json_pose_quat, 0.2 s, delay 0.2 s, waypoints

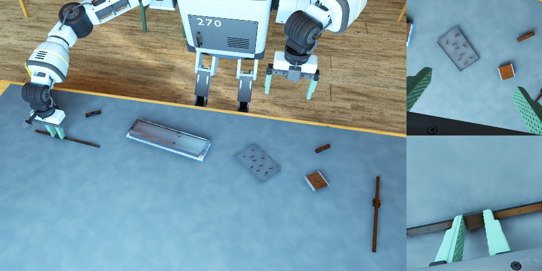R 542 -554 18, 0 0 -100, -9 -100 0, 26. L 482 254 321, 0 0 -100, 0 100 0, 110. Base. Camera 1267 165 1013, -63 -13 -76, -20 98 -1
{"right": {"position": [0.542, -0.554, 0.018], "rotation": [0.002, -0.999, 0.046, -0.001], "gripper": 0.026}, "left": {"position": [0.482, 0.254, 0.321], "rotation": [0.001, -0.001, 1.000, -0.001], "gripper": 0.110}, "base": [0.000, 0.000, 0.000]}

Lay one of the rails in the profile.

{"right": {"position": [0.539, -0.537, 0.042], "rotation": [0.001, -1.000, -0.016, 0.000], "gripper": 0.000}, "left": {"rotation": [0.000, -0.001, 1.000, 0.000]}}
